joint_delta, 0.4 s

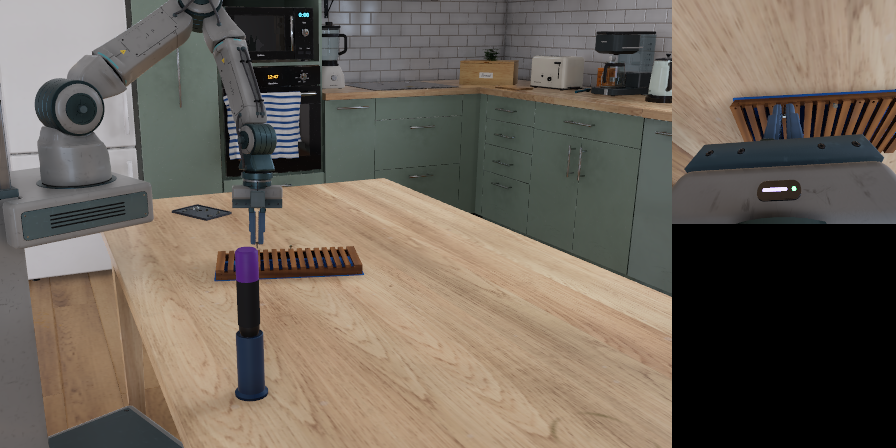R joints 1 52 -41 126 65 29 33, 355 -248 50, -9 -6 -99, 81 -59 -4, 6. Torso joints 561. Base. Camera -593 -1488 513, 67 69 -27, 72 -69 0

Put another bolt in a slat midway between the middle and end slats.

R506505511499511492493494
